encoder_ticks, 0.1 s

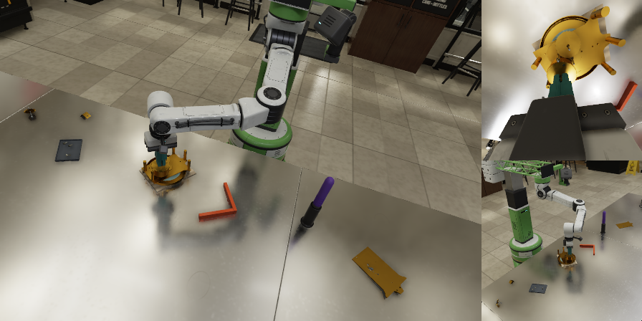R joints -13 80 92 74 -81 -85 76, 829 -257 95, 1 0 -100, -67 74 -1, 4. Torso joints 373. Base. Camera 1513 88 846, -73 -8 -68, -26 95 17
1903,2961,3092,2886,1130,1077,2916,4,373,0,0,2048

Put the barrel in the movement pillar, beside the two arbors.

1903,2960,3092,2885,1131,1077,2916,19,373,0,0,2048
